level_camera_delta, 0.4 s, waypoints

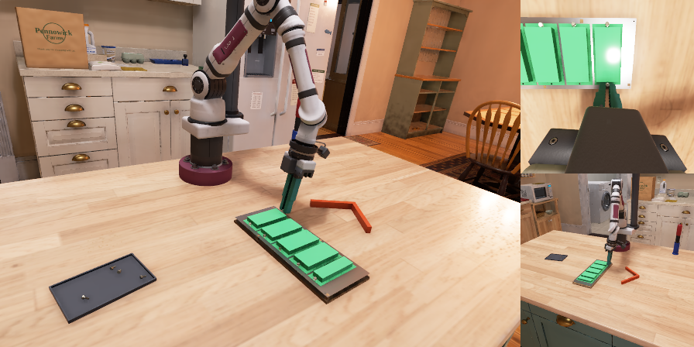R 103 393 722, -14 99 -9, -52 0 85, 6. Camera 431, 4 39 92, 100 -9 0

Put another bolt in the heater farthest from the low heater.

R500503500500500500494
